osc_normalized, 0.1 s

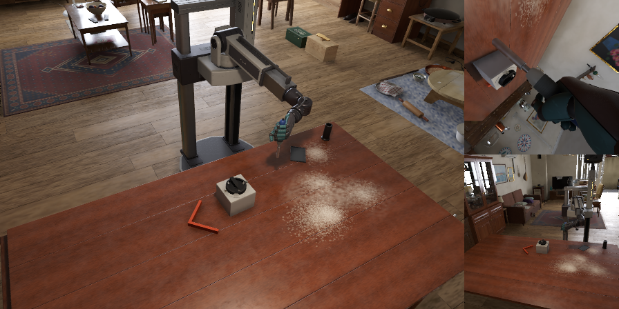R 688 -140 1031, -29 -95 -10, 95 -27 -16, 0, tips 34 66 102, 19 35 79, 5 29 74, -9 26 68, -20 28 65. Base. Camera 1615 -844 1919, -65 38 -66, 47 88 3

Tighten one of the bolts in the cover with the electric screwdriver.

[0.029, -0.135, 0.004, -0.001, 0.001, -0.038, 1.00, 0.000, 0.000, 0.000, 0.000, 0.000, 0.000, 0.000, 0.000, 0.000, 0.000, 0.000, 0.000, 0.000, 0.000, 0.000, 0.000, 0.000, 0.000]
